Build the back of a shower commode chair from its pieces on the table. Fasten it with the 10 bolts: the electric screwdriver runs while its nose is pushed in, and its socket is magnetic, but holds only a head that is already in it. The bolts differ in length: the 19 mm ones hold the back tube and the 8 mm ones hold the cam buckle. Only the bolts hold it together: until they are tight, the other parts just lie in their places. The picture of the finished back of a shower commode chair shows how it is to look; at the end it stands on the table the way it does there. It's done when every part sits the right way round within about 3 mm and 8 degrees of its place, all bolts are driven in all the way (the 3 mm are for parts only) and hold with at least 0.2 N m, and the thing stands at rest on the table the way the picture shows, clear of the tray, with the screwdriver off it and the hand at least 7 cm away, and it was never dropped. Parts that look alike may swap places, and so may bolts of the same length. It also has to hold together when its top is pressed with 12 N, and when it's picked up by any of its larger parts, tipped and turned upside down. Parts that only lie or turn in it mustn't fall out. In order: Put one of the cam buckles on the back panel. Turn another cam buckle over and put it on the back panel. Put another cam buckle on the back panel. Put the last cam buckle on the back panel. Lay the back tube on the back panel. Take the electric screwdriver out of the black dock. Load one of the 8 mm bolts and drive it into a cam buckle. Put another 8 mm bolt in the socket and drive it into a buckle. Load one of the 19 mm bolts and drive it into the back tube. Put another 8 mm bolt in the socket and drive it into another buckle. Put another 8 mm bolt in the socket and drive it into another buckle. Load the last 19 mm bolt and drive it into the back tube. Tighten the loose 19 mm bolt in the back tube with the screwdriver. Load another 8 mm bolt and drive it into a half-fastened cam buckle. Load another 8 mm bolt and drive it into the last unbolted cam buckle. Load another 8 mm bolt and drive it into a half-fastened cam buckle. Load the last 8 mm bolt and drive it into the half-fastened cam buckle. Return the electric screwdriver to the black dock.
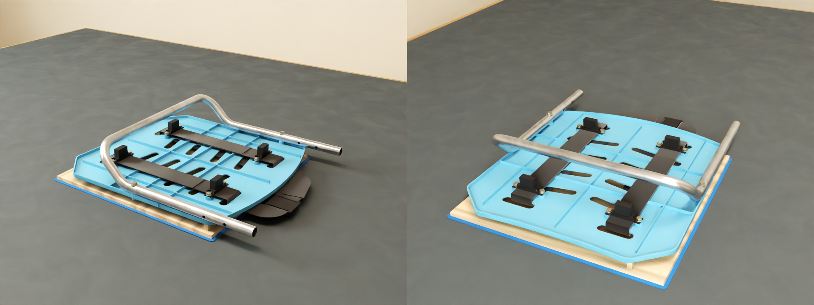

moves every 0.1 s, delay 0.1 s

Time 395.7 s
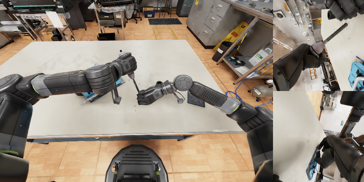C554 R504608321439559552436502423000t517536606i519558608m507543574r490540566l479539559e612584275 L484573344470548583407506463000t536439605i520465571m506466571r491470568l479472566e400562296

L498497498
R499499499
hold
hold
hold
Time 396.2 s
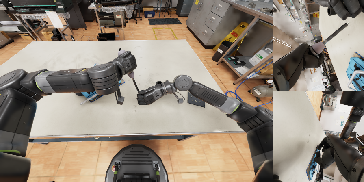C554 R504608320439559552436502423000t517536606i519558608m507543574r490540566l479539559e612584275 L483571343463547580410503457000t536439605i520465571m506466571r491470568l479472566e403560298

L500499499500500500500
Lr499488481
Li500489485m499490484
L500498498
hold
Lt499496498i501489485
hold
Lt499495497
hold
Lt498494496
Lt498494496
Lt498493496
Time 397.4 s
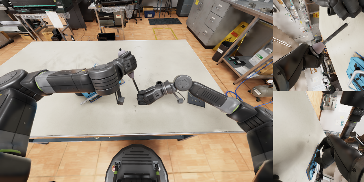C554 R504608320439559552436502423000t517536606i519558608m507543574r490540566l479539559e611584275 L483571343463546581410503457000t535438604i520465571m505466571r491470568l479472566e403560298

Lt499496498
Lt500497499i502489485r498488481
hold
hold
Lt499497498
hold
Lm500490484
Ll499487480
hold
hold
hold
hold
Li501489485
hold
hold
Lr499488481
Ll498488480
hold
hold
hold
hold
hold
hold
hold
hold
hold
hold
hold
Ll499487480
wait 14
Ll498488480
hold
L497497504500499500500
L491495513501499501500
R505497500499499499500 L483492526502498503500
R516494501497499496500 L476489538502497505500e487490493
R531490503495498493500 L470487545504496506500
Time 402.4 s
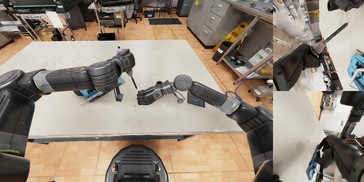C554 R505608321439560551437502423000t517536606i519558608m507543574r490540566l479539559e612583274 L479570349460544581411502455000t536438604i520465571m506466571r491470568l479472566e400559296

R544486504493498489500 L465486546505495507500
R554485504491497487500e517474495 L461488542506494509500
R558485503489497486500 L458490539507493512500e489493494
R560490501489497485500 L455496530509491514500
R559494500489497485500 L454503515511490516500
